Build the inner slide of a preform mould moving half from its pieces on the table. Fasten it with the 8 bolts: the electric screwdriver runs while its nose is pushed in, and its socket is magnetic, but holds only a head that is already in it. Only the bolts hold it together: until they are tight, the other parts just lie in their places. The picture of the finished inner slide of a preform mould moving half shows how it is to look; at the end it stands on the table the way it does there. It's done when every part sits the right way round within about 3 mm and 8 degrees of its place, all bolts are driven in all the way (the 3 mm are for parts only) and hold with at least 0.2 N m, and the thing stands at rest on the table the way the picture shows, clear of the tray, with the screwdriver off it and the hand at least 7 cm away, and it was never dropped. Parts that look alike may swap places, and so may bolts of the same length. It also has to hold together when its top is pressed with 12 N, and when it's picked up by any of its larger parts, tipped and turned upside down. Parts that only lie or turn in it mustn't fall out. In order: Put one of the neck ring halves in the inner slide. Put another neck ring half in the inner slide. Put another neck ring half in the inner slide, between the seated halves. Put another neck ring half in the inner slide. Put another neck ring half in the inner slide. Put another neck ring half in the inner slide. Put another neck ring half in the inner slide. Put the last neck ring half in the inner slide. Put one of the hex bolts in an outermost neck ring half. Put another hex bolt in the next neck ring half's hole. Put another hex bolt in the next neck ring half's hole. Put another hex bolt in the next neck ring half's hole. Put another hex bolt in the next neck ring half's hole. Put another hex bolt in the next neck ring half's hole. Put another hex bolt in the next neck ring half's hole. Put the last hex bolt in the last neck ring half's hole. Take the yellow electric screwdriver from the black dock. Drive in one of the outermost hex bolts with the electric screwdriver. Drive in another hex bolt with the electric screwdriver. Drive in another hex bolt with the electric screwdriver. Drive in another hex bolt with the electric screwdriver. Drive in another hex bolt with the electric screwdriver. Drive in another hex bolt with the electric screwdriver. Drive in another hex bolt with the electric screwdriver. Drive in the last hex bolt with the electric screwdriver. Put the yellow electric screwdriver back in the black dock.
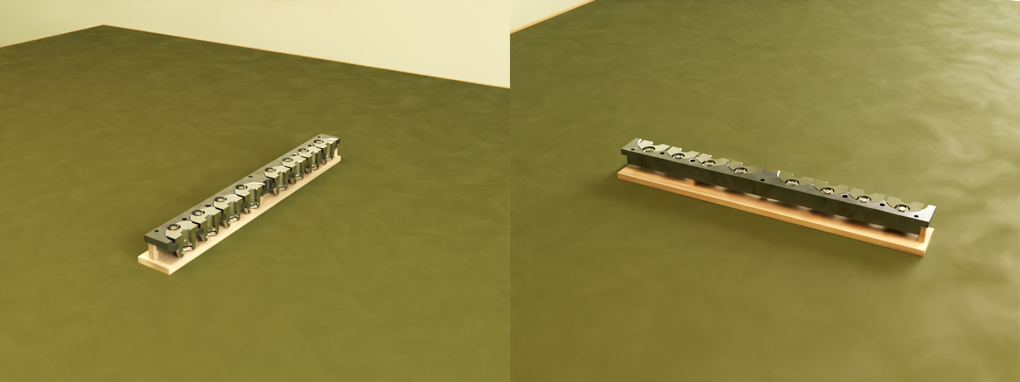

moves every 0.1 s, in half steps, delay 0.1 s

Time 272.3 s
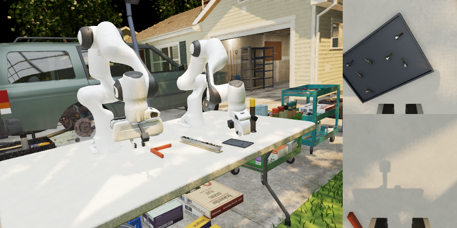C511 R464573481495599513408500461024e420454560 L587594563508598520521518404011e562471645

L512518504480454497500
L512520504483460497500e490500497
L510522503488470496500
L504524502492480499500e486508488
L503524500496490498500
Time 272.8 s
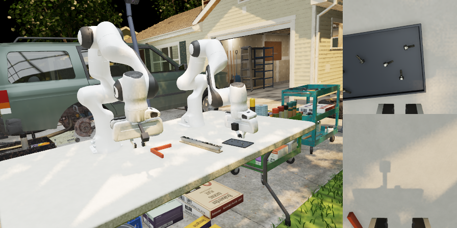C511 R464573481495599513408500461024e420454560 L590598564507600507557502418011e561471645

L500522500
L500514500500500500500e493508490
hold
hold
hold
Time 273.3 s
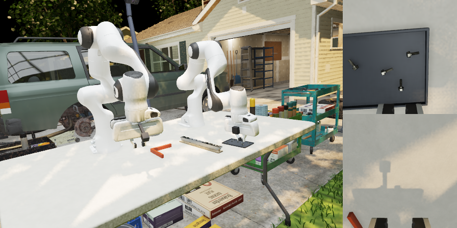C511 R464573481495599512408500461024e420454560 L591603564507600505561500421011e559473643

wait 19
L500504500
L500510500
L500518500500498500500e489512488
L502524499e482516481
L500526500
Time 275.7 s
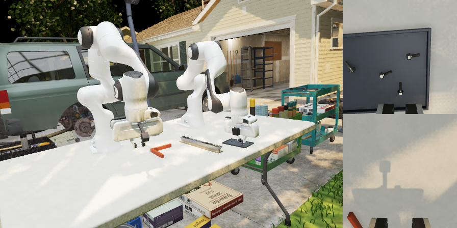C511 R464573481495599513408500461024e420454560 L591605564506600505562500422011e558474642

L500518500e486512488
L500512500
L499506498e485506493
L501504502
L497502500
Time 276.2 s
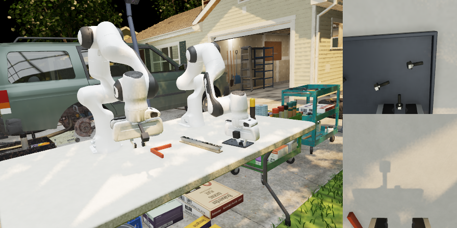C511 R464573481495599513408500461024e420454560 L591609564507600505562500422011e555477638

hold
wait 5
L500500500500500500497
hold
hold
L500500500500500500497
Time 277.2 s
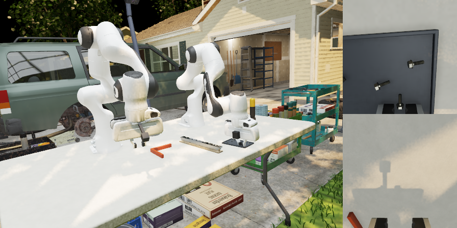C511 R464573481495599513408500461024e420454560 L591609564507600505562500422009e554478638

hold
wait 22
L500498500
L500488500e488494504
L500472503
L494454509498500504500
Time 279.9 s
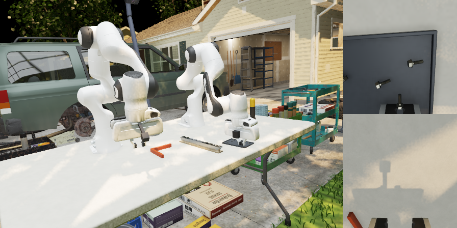C511 R464573481495599513408500461024e420454560 L591607564507600505562500421007e553477638

L491442519495502511500
L476432532490506524500
L466428546486508536500
L455426551481508545500
L447430547478510549500
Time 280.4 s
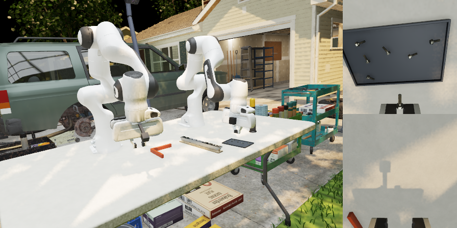C511 R464573481495599513408500461024e420454560 L585591572487599497558505419007e556464651

L442440539477510551500
L439452528475510552500
L439468511475508552500
L441480493472508551500
L444498476472508551500e524520476
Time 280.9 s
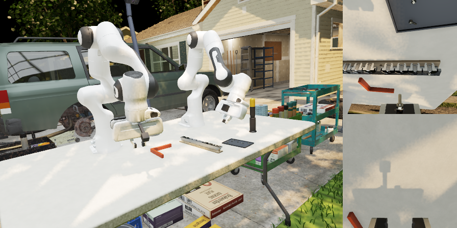C511 R464573481495599513408500461024e420454560 L570579579446582479548508412007e559455666

L448512461471506550500
L454528449470506548500
L461538442470504548500
L471546445474502543500
L478546452478502535500
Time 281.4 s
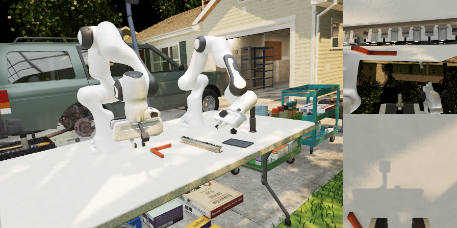C511 R464573481495599512408500461024e420454560 L558584567418545466539503408007e570465655

L486546463484500523500
L489546474490500514500
L495538486
L499528496
L502514499
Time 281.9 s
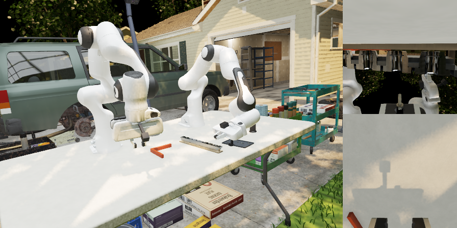C511 R464573481495599512408500461024e420454560 L555595560412529464538500408007e579481645

hold
L500500500500498500500
hold
hold
hold
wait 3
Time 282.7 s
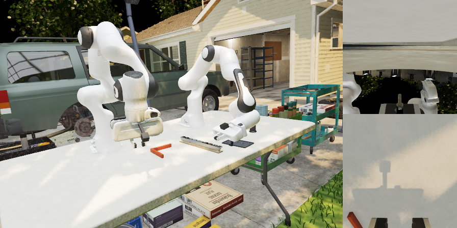C511 R464573481495599513408500461024e420454560 L555596560412529463539500408007e579482644

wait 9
L496500498
L489500495
L477500492
L470502489
L473508490
L480514492
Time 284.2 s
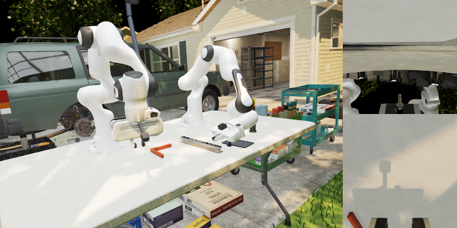C511 R464573481495599513408500461024e420454560 L551596559412529463539500408007e578483643

L489514495
L496510498
L502506499
hold
hold
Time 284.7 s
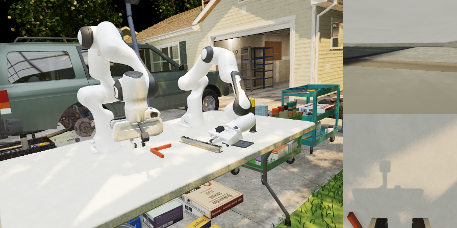C511 R464573481495599512408500461024e420454560 L548599557412529463539500408007e578485642

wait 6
L501502502
hold
L500504500
L500504500
L500504500
L500504500
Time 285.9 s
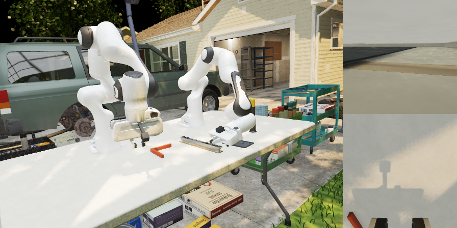C511 R464573481495599513408500461024e420454560 L548599557412529463539500408007e578485642

L500504500
hold
hold
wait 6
L500500500500500500505
hold
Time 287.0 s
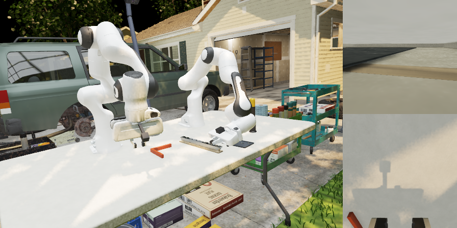C511 R464573481495599513408500461024e420454560 L548600557412529463539500408007e578486641

hold
hold
hold
hold
hold
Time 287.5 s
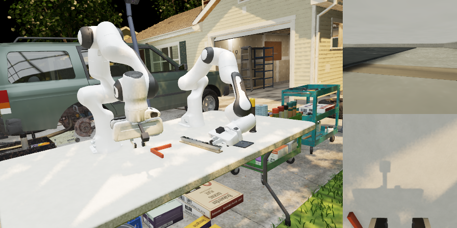C511 R464573481495599513408500461024e420454560 L548600557412529463539500408012e578486641

hold
hold
hold
hold
hold
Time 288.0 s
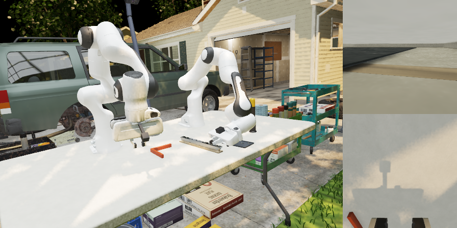C511 R464573481495599513408500461024e420454560 L548600557412529463539500408012e578486641

hold
hold
hold
hold
hold
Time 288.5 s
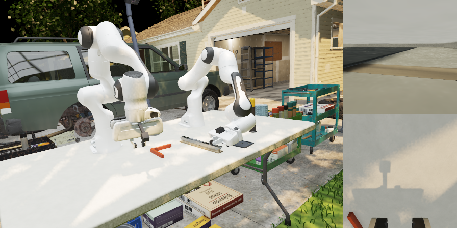C511 R464573481495599513408500461024e420454560 L548600557412529463539500408012e578486641

hold
hold
hold
hold
hold
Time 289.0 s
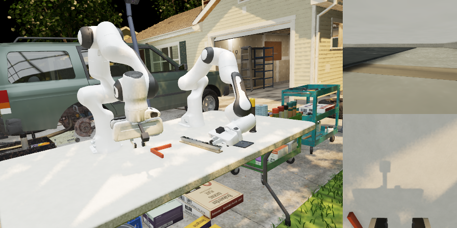C511 R464573481495599513408500461024e420454560 L548600557412529463539500408012e578486641

hold
hold
hold
hold
hold
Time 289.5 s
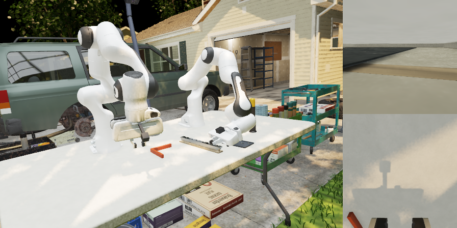C511 R464573481495599513408500461024e420454560 L548600557412529463539500408012e578486641

hold
hold
hold
hold
hold
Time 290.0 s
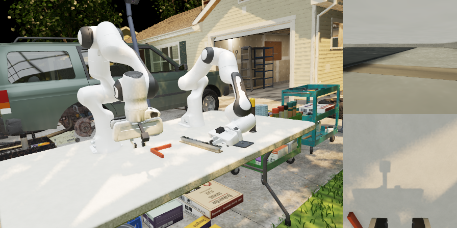C511 R464573481495599513408500461024e420454560 L548600557412529463539500408012e578486641

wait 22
L500498500
L500486500
L502472499500502500500
L506462501503504493500
L512462506504510485500
